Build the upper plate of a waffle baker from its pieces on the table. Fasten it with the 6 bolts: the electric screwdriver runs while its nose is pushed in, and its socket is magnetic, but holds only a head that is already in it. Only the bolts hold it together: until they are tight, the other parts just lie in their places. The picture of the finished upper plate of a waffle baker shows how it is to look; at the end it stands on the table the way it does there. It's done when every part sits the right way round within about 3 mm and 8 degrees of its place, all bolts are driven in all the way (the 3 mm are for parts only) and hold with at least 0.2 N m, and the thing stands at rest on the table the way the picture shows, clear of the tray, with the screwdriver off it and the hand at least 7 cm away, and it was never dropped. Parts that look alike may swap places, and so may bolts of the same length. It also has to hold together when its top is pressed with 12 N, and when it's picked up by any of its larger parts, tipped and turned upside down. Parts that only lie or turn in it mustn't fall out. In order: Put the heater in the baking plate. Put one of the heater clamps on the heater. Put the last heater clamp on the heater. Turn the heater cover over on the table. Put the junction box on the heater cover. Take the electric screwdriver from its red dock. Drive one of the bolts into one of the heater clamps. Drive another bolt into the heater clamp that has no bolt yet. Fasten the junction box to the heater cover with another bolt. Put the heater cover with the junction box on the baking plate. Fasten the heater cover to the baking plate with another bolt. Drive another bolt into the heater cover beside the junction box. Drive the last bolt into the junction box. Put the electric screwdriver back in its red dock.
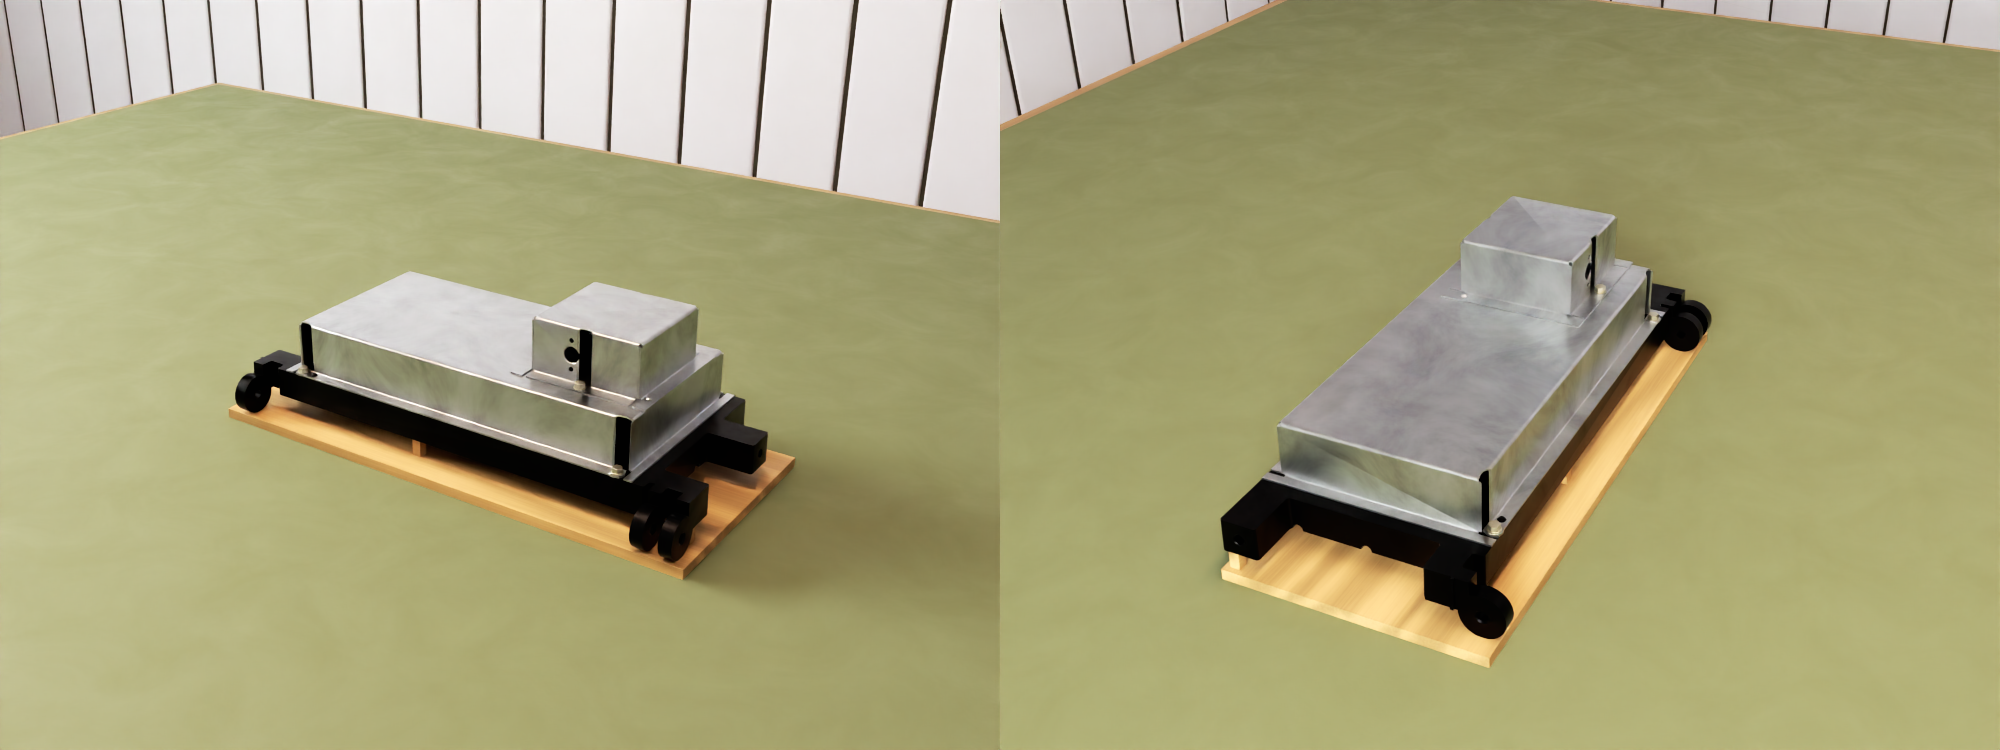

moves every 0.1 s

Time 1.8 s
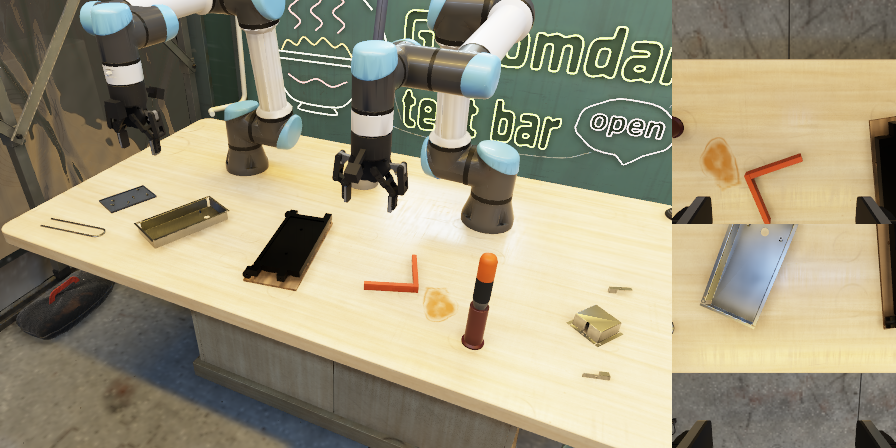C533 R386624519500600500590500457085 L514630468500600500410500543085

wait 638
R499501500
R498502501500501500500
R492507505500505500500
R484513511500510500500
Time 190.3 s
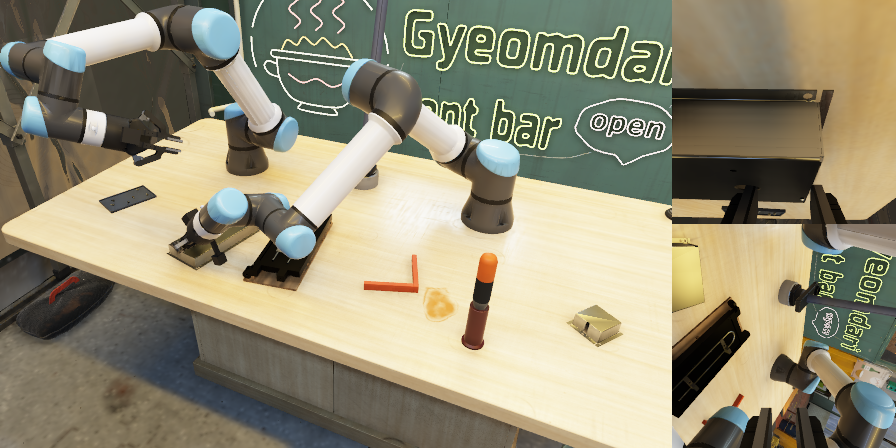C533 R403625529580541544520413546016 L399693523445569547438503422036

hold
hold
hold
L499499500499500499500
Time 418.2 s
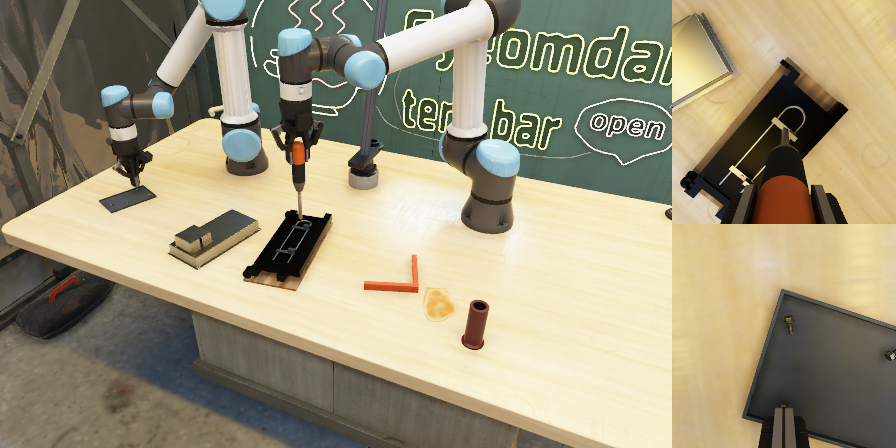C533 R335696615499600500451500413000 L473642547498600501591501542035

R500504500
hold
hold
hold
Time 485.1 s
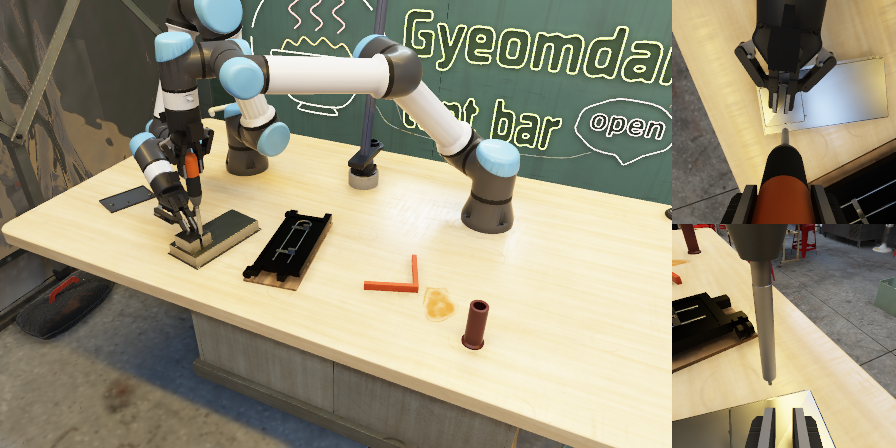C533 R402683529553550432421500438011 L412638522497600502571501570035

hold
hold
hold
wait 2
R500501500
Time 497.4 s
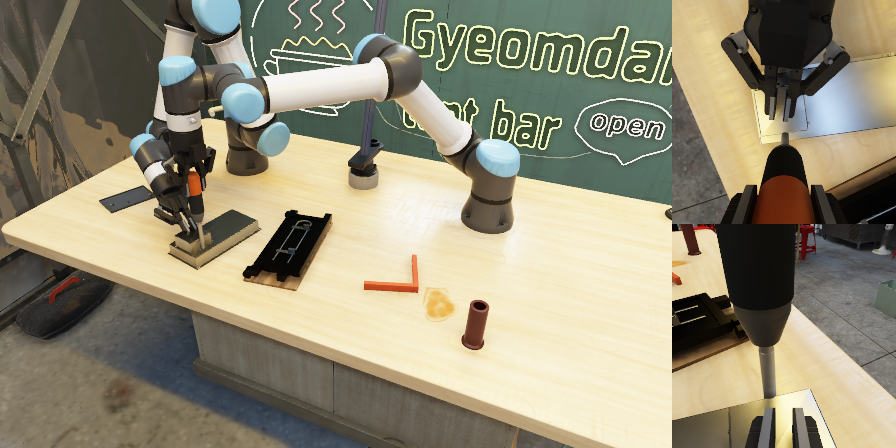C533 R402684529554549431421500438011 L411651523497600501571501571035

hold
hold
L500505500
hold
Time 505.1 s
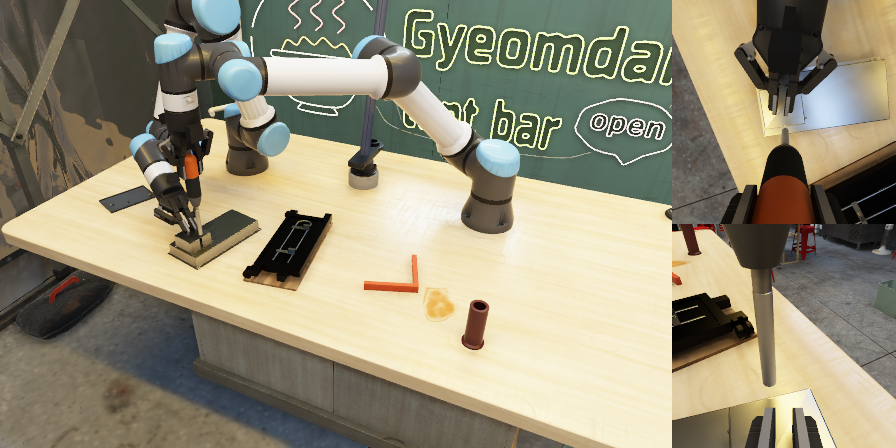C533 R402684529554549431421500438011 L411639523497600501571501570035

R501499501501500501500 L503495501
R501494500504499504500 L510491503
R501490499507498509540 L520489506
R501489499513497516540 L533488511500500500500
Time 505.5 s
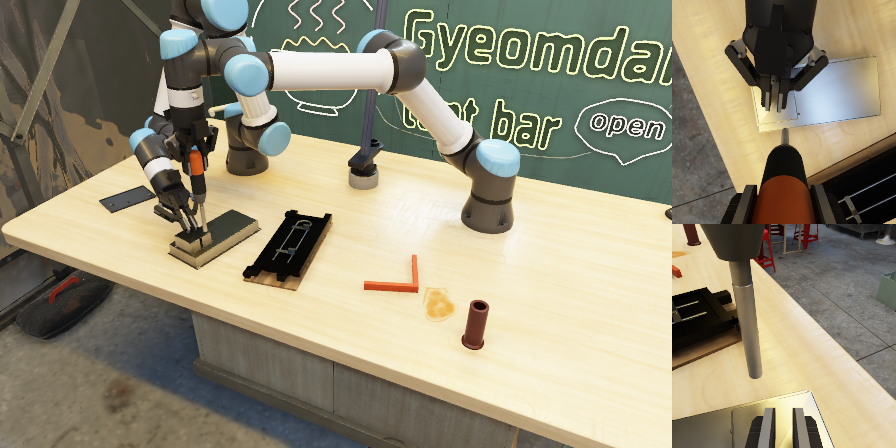C533 R402682529551556435422498437016 L416636524497600501571501570035

R501492499519496521540 L543490514
R501494499523494525535 L547490514
R501497500525493526500 L547491514500500499500
R501498500525493526500 L547492516
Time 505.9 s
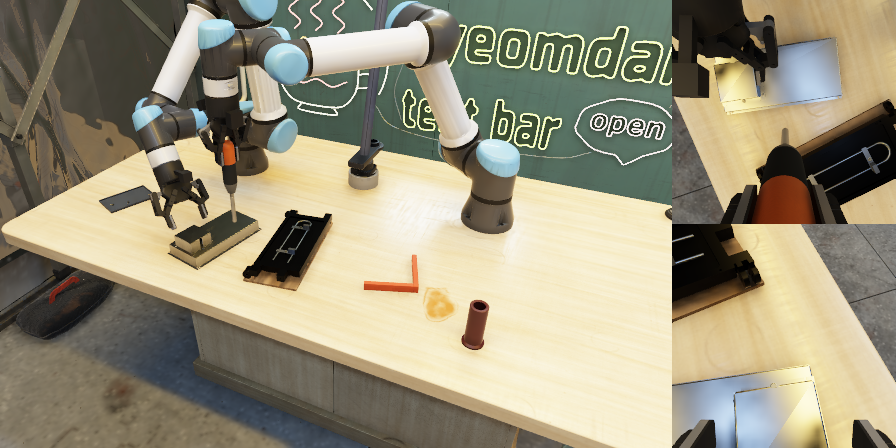C533 R403680529531587461429494429081 L435633530497600501571501570035

R501500500525492524500 L548492517
R501502500523493521500 L548493517499500498500
R500504500519494517500 L547494516
R500505500512496511500 L549494516
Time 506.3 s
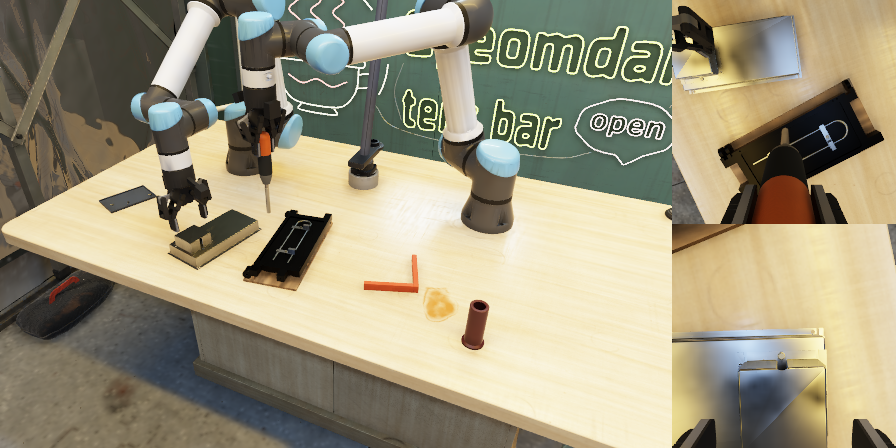C533 R403680529505600494438498421082 L456631537498600500571501570035

R500505500506498506500 L549493514
R500503500503499503500 L546492513
R501501500 L545491513
L546491514500500498500
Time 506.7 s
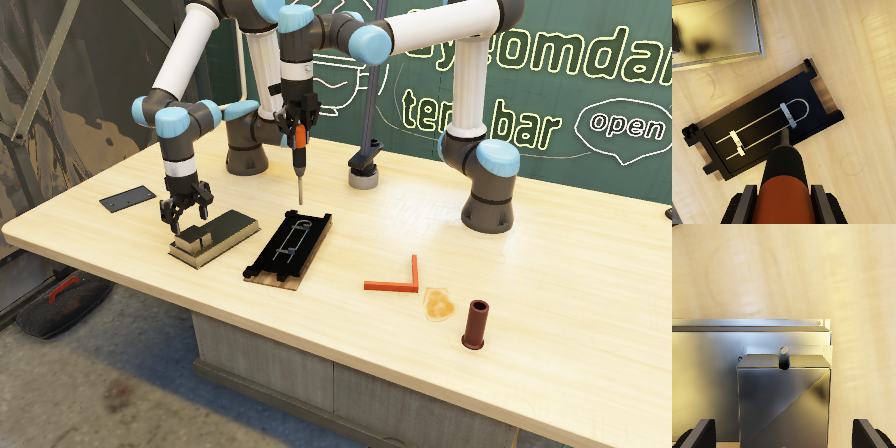C533 R403682529499600500440500420082 L477628543498600500571501570035

L547493514
L546494513
L547493513
L538493511
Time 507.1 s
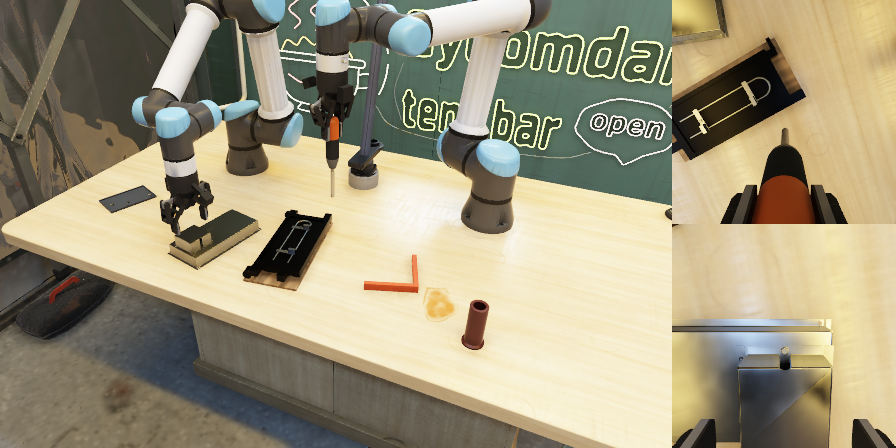C533 R403682529499600500440500420082 L497626549499600501571500570035

L528493509
L515495506
L505497502
L501498500500500499500
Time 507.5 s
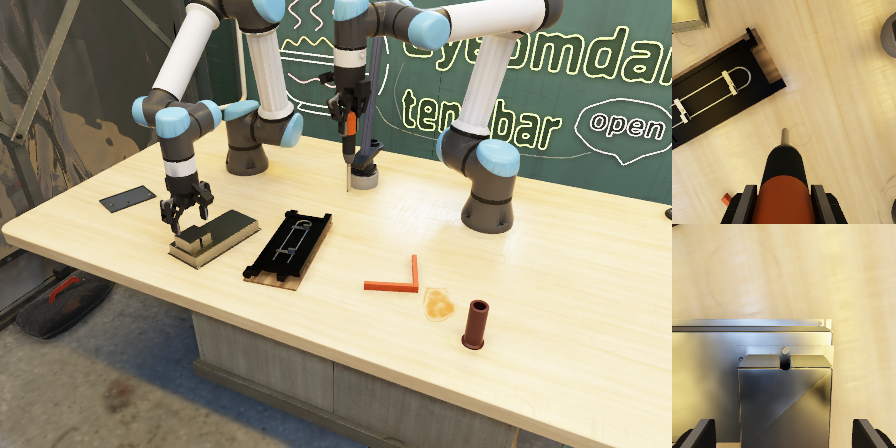C533 R403682529499600500440500420082 L506624552500600500571500570035

L500499500
hold
hold
hold
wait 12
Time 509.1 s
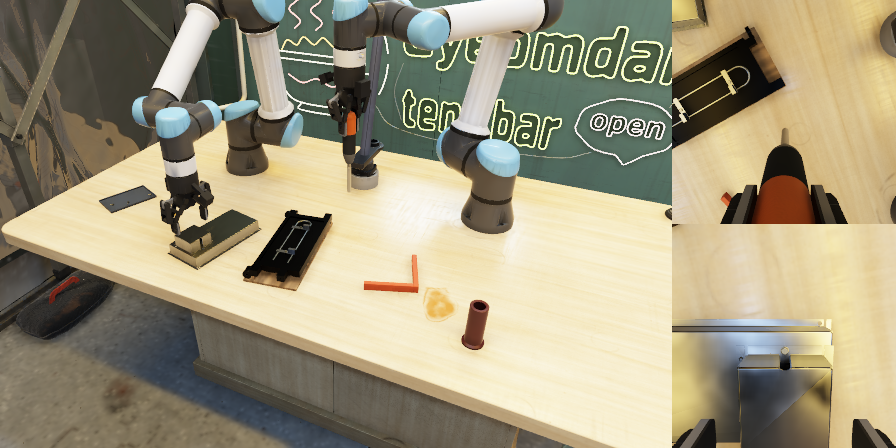C533 R403682529499600500440500420082 L506624552500600500571500570035

R500503500
R500507500
R500516500
R500522499
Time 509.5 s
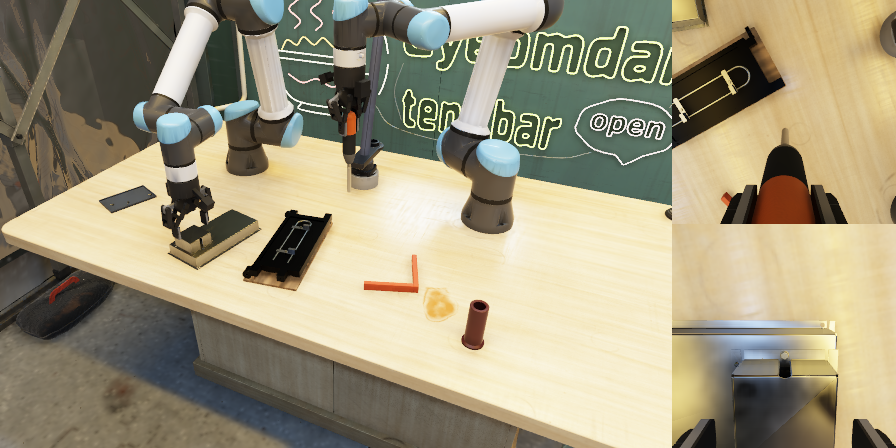C533 R403687529499600501440500420082 L506624552500600500571500570035

R500522499
R500517499499500499500
R500510500
R500505500
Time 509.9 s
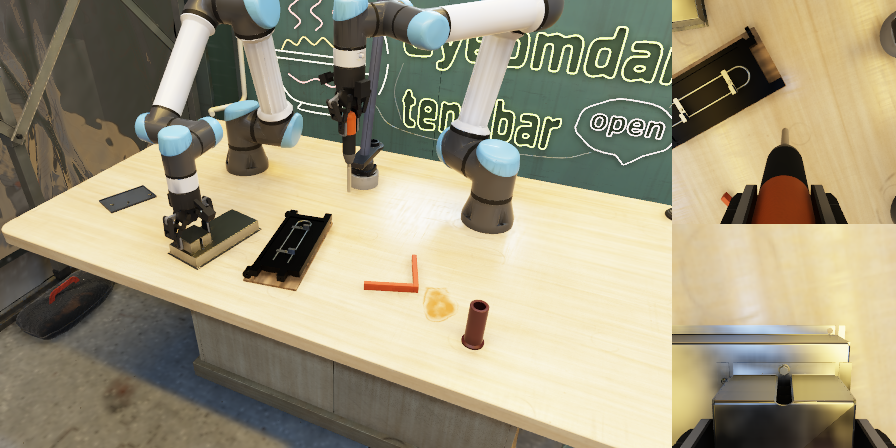C533 R403693529500600500440500420082 L506624552500600500571500570035

hold
R501500500
R500500500500500501460
R500500500500500501460
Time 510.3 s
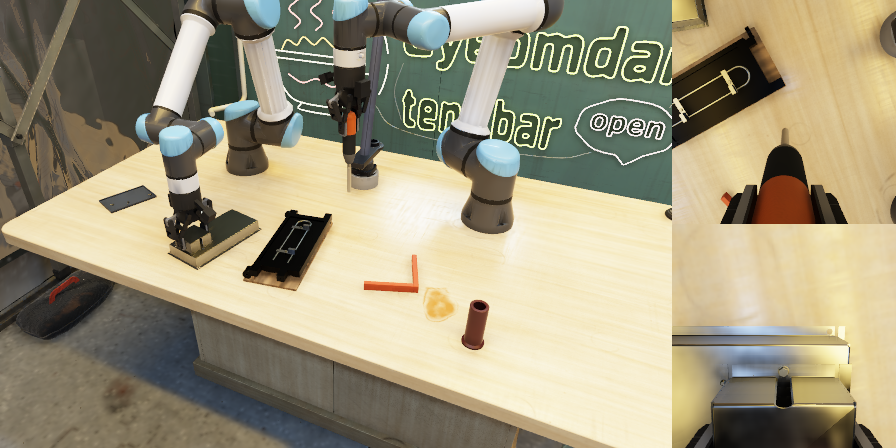C533 R403693529500600500440500420066 L506624552500600500571500570035

R500500500500501500460
R500500500500501500490
R500500500500500500490
R500500500500500500490
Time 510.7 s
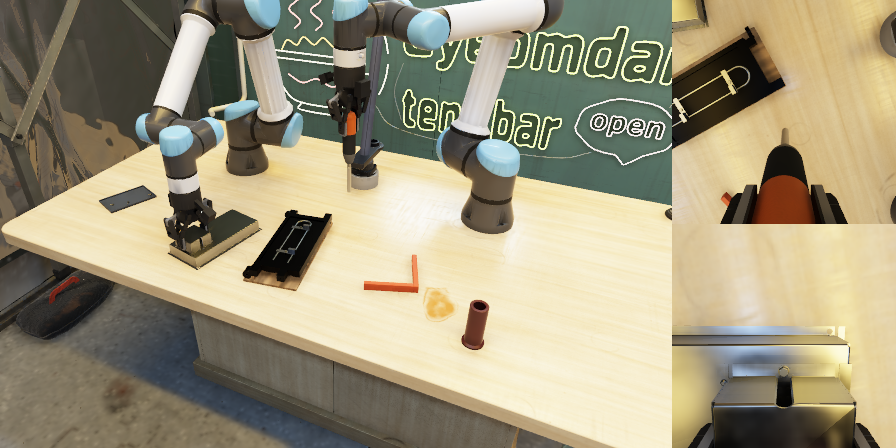C533 R403693529500600500440500420066 L506624552500600500571500570035

hold
hold
hold
hold
hold
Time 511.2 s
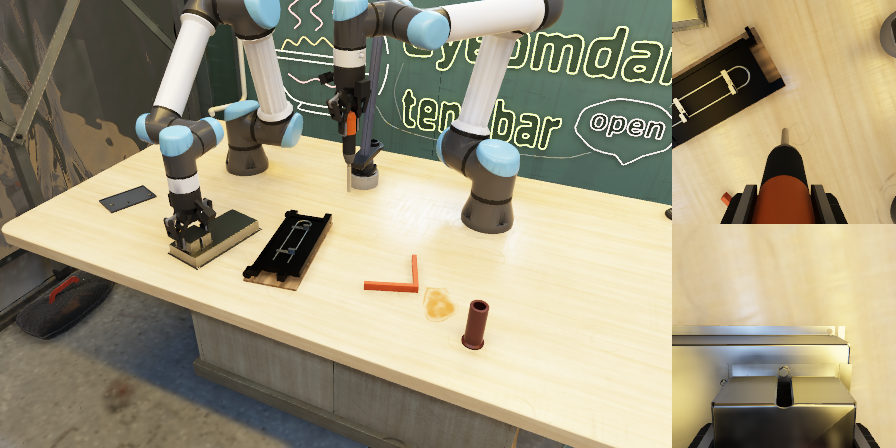C533 R403693529499600500440500420066 L506624552500600500571500570035

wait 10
R500500500
hold
hold
hold
hold
hold
hold
hold
hold
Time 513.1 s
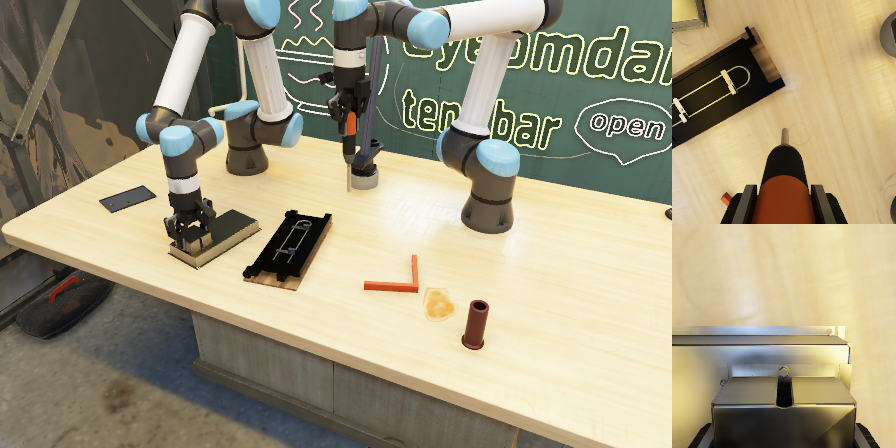C533 R403693529499600500440499420066 L506624552500600500571500570035

hold
hold
hold
hold
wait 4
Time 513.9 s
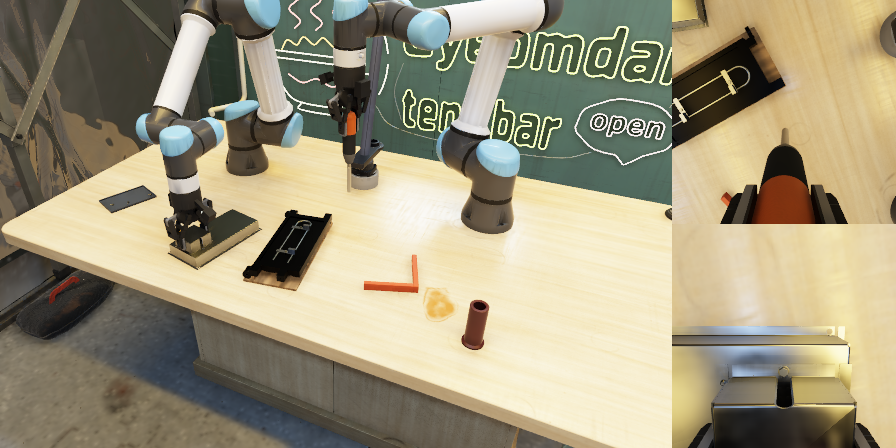C533 R403693529499600500440499420066 L506624552500600500571500570035

R500498500
R500494500
R501485500
R503475499500499499500
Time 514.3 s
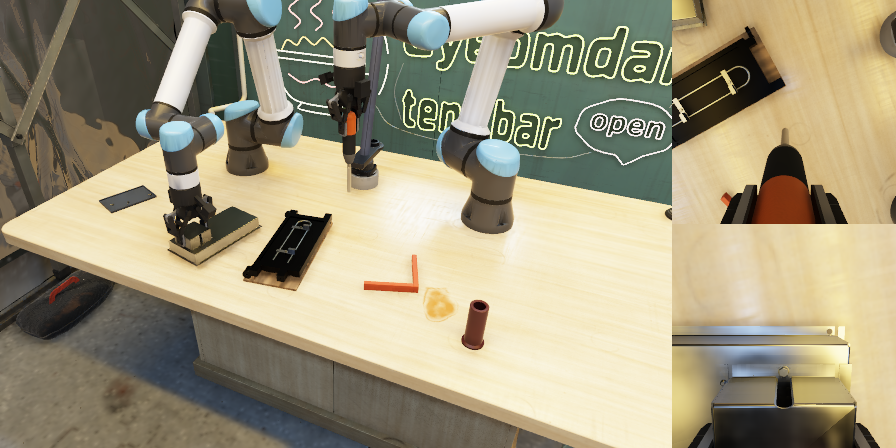C533 R404689529499600499440499420066 L506624552500600500571500570035

R509470498501498499500
R518470496501496500500
R530474493501494500500
R540479490501492500500
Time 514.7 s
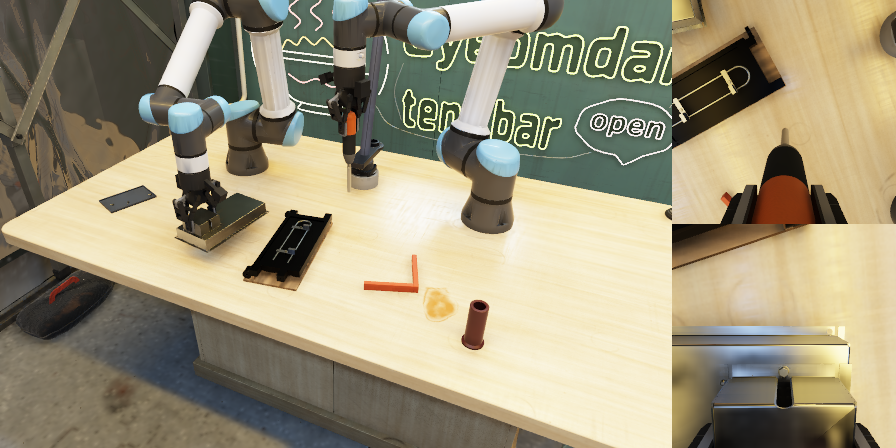C533 R414677526499600499446499416066 L506624552500600500571500570035

R547482489500490500500
R550486489500489499500
R552492488501489499500
R551499487501489500500
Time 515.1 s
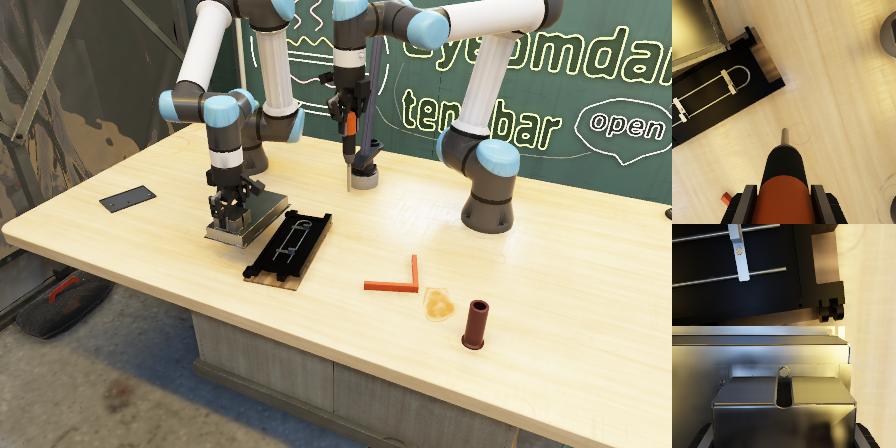C533 R436673521498600499460499408066 L506624552500600500571500570035

R550505488501490500500
R544508489500491499500
R533510492500493499500
R521508495500496499500
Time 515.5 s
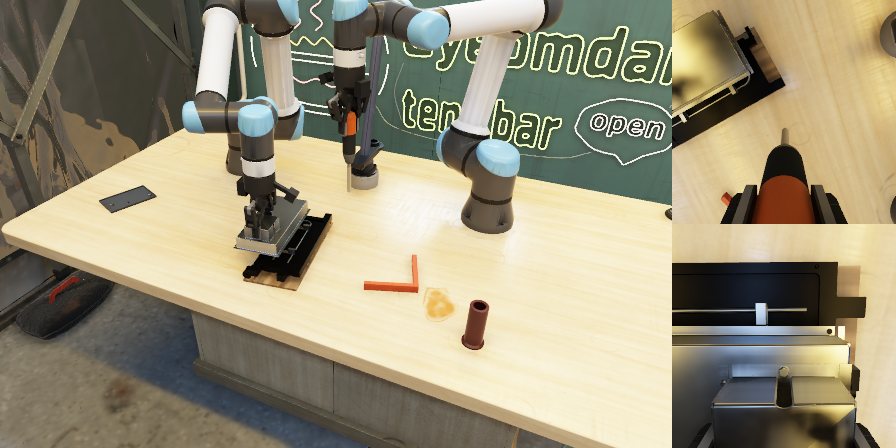C533 R453677517498600499472498404066 L506624552500600500571500570035

R510504498500498499500
R504501499
hold
R500499500
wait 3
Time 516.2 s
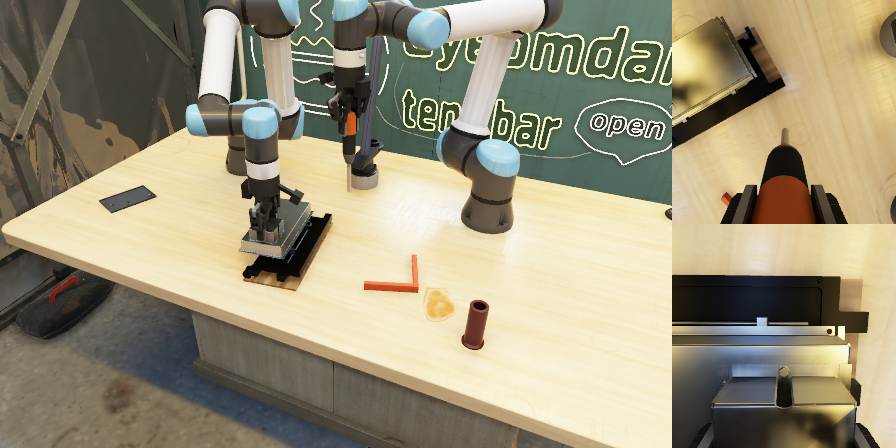C533 R454678516498600498473498404066 L506624552500600500571500570035

hold
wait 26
R503499500
R507500500
R513502498
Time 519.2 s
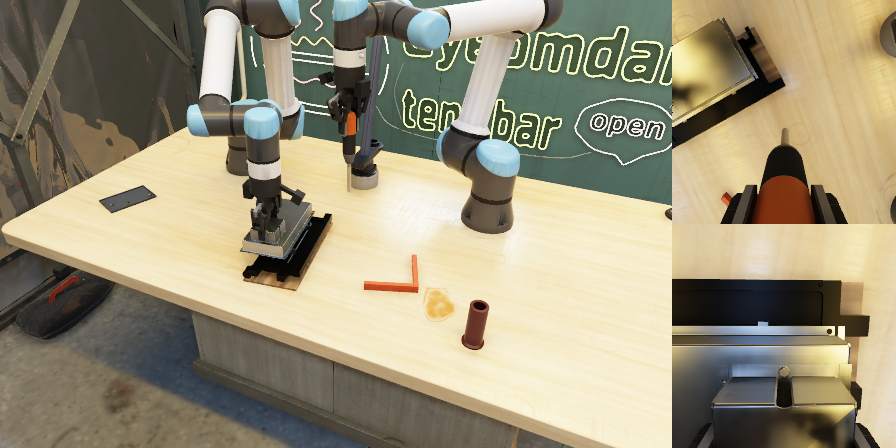C533 R455678516499600498473498404066 L506624552500600500571500570035

R518504496501500500500
R519505496
R517507497501500500500
R510509499
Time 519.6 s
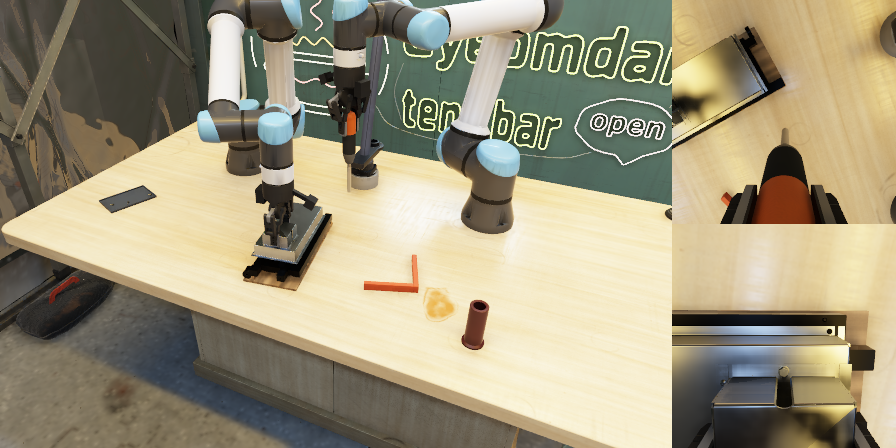C533 R463681515498600499473498404066 L506624552500600500571500570035

R505509500
R501507501
R500504501
hold
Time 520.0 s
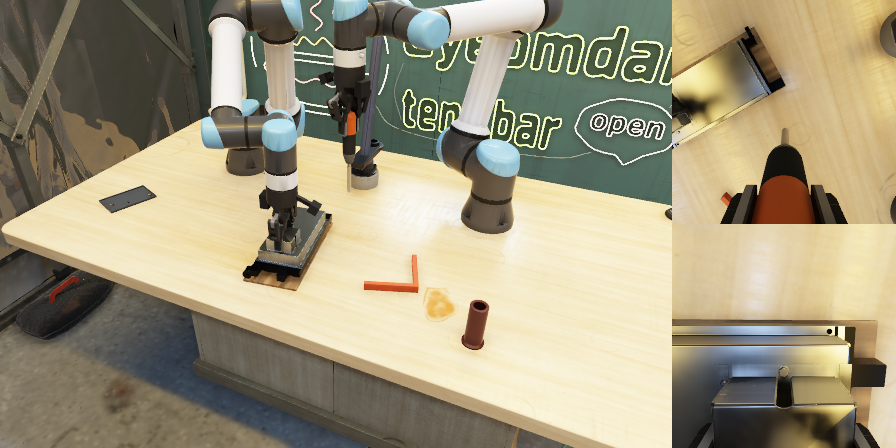C533 R465684515498600499473499404066 L506624552500600500571500570035

R500502501
hold
hold
hold
hold
